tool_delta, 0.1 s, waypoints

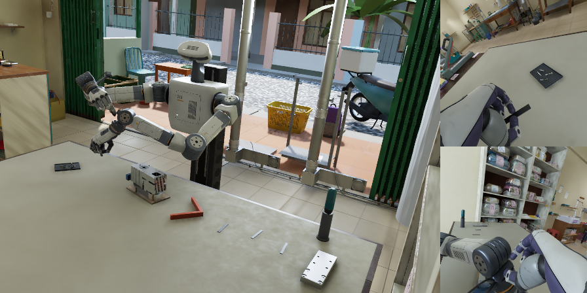R -426 460 1617, 60 78 -18, 28 -41 -87, 9, tips 15 29 124, 15 64 125, 6 44 74, -10 41 66, -21 39 59. L -486 662 1619, -7 99 13, 94 2 34, 0, tips 17 -37 107, 19 -57 107, 6 -45 63, -10 -42 57, -22 -42 51. Base. Camera 778, 3 34 94, 100 -9 0

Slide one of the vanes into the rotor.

R501500500500499500499t501500500i500501500m500500500r500500500l500500500 L494508489500500500501t500497498i500503498m500500501r501501500l501501502
